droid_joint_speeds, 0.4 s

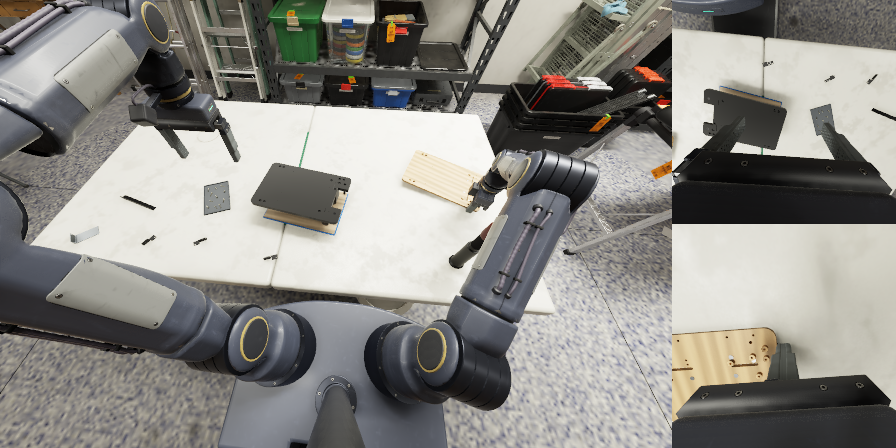R joints 13 55 -24 61 2 57 86, 569 -442 15, 1 0 -100, -93 37 -1, 0. L joints 1 5 1 82 -20 93 -1, 403 322 356, 0 0 -100, 0 100 0, 110. Torso joints 455. Base. Camera 41 6 694, 52 5 -85, 10 -100 0

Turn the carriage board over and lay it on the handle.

[0.00, -0.05, 0.01, -0.07, -0.02, 0.13, -0.10, 1.00, 0.00, 0.00, 0.00, 0.00, 0.00, 0.00, 0.00, 0.00, 0.000, 0.000, 0.000, 0.000]
